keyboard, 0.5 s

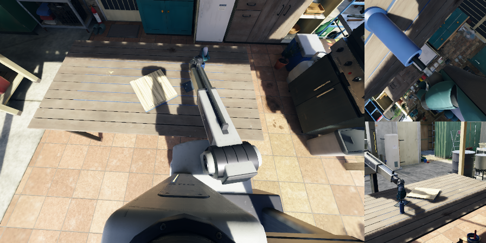R 233 714 855, 94 6 34, -35 21 91, 0, tips 36 65 102, 18 32 75, 5 29 74, -8 26 68, -20 27 69. Base. Camera 884, 0 93 36, 100 0 0

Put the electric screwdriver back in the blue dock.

> f37 thumb -1 0 -1
